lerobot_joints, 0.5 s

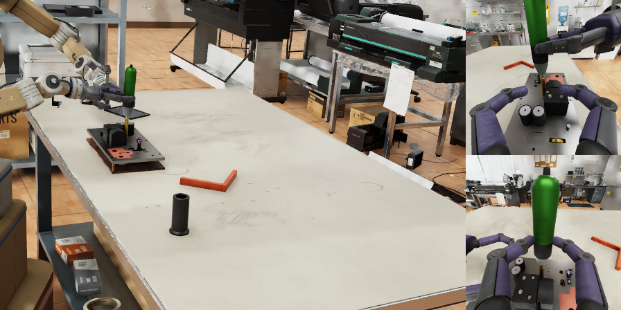R joints 22 21 -42 107 1 -32 121, 538 -70 946, 85 49 -19, 50 -87 -3, 27, tips 0 -22 145, 0 21 146. L joints 52 28 -85 84 5 5 147, 508 -14 894, 48 -86 -18, -87 -49 1, 47, tips 0 32 130, 0 -31 131. Torso joints 480. Base. Camera 833 -2004 1457, 2 94 -33, 100 1 8
{"right_j1.pos": 22.1, "right_j2.pos": 21.3, "right_j3.pos": -42.0, "right_j4.pos": 106.6, "right_j5.pos": 1.2, "right_j6.pos": -32.0, "right_j7.pos": 120.8, "right_grip.pos": 21, "right_thumb_x.pos": 0.0, "right_thumb_y.pos": -22.1, "right_thumb_z.pos": 145.4, "right_index_x.pos": 0.0, "right_index_y.pos": 21.3, "right_index_z.pos": 146.0, "left_j1.pos": 52.3, "left_j2.pos": 28.1, "left_j3.pos": -84.6, "left_j4.pos": 83.8, "left_j5.pos": 4.5, "left_j6.pos": 4.6, "left_j7.pos": 146.5, "left_grip.pos": 37, "left_thumb_x.pos": 0.0, "left_thumb_y.pos": 31.8, "left_thumb_z.pos": 129.8, "left_index_x.pos": 0.0, "left_index_y.pos": -31.3, "left_index_z.pos": 130.6, "t1.pos": 479.6, "forward.pos": 0.0, "left.pos": 0.0, "turn_left.pos": 0.0}

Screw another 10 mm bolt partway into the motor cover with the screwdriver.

{"right_j1.pos": 22.3, "right_j2.pos": 21.4, "right_j3.pos": -41.7, "right_j4.pos": 107.4, "right_j5.pos": 0.9, "right_j6.pos": -32.9, "right_j7.pos": 121.1, "right_grip.pos": 9, "right_thumb_x.pos": 0.0, "right_thumb_y.pos": 6.5, "right_thumb_z.pos": 131.6, "right_index_x.pos": 0.0, "right_index_y.pos": -18.7, "right_index_z.pos": 124.0, "left_j1.pos": 52.3, "left_j2.pos": 28.1, "left_j3.pos": -84.6, "left_j4.pos": 83.8, "left_j5.pos": 4.5, "left_j6.pos": 4.6, "left_j7.pos": 146.5, "left_grip.pos": 37, "left_thumb_x.pos": 0.0, "left_thumb_y.pos": 31.8, "left_thumb_z.pos": 129.7, "left_index_x.pos": 0.0, "left_index_y.pos": -31.3, "left_index_z.pos": 130.6, "t1.pos": 479.7, "forward.pos": 0.0, "left.pos": 0.0, "turn_left.pos": 0.0}
